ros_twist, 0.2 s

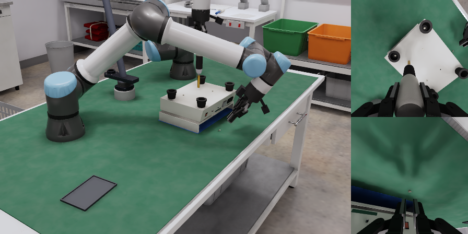R 590 -32 68, -50 -28 -82, 50 -87 0, 12. L 359 85 293, 1 0 -100, 71 -70 1, 34. Camera 1165 -1284 704, -51 75 -43, 83 56 1

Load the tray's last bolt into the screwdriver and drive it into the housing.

right_twist: {linear: {x: 0.000, y: 0.000, z: 0.000}, angular: {x: 0.00, y: 0.00, z: 0.00}}
right_gripper: {position: 0.012}
left_twist: {linear: {x: 0.000, y: 0.000, z: 0.000}, angular: {x: 0.03, y: -0.04, z: 0.00}}
left_gripper: {position: 0.025}
